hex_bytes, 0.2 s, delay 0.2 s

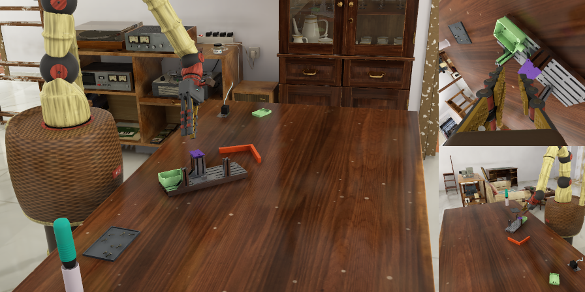R -126 646 1654, -4 70 -71, 49 64 60, 21. Base. Camera 809, -2 39 92, 100 4 0

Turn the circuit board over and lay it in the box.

8608947EF9E8612607D70800800800
